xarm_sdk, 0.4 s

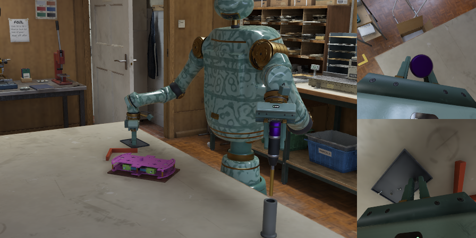R 377 -374 21, 0 0 -100, 47 88 0, 13. L 389 659 280, 35 41 -84, 77 -64 0, 32. Base. Camera 1194 1558 626, -47 -85 -23, -88 48 1
right.set_servo_cartesian([376.9, -374.5, 20.5, 180.0, -0.1, 151.8])
right.set_gripper_position(101)
left.set_servo_cartesian([389.5, 658.7, 279.6, 179.8, -32.8, 50.2])
left.set_gripper_position(246)
base.move(0.0, 0.0, 0.0)

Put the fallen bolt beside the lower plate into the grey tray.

right.set_servo_cartesian([376.7, -374.6, 33.0, 180.0, 0.0, 151.8])
left.set_servo_cartesian([389.0, 658.3, 280.4, 179.8, -33.0, 50.3])
left.set_gripper_position(0)
base.move(0.0, 0.1, 0.0)
